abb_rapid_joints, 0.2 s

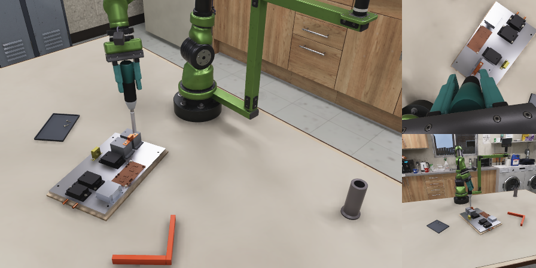R joints 13 -11 10 123 3 74 79, 297 60 229, 14 32 -94, 92 -39 0, 38. Camera 781 890 757, -54 -60 -59, -74 67 0
MoveAbsJ [13.4,-10.8,9.9,122.9,3.3,73.7,78.9], vmax, fine, tool0;
g_MoveTo 38.2;

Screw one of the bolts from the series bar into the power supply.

MoveAbsJ [13.4,-10.6,10.0,123.3,3.6,73.1,79.0], vmax, fine, tool0;
g_MoveTo 0.0;
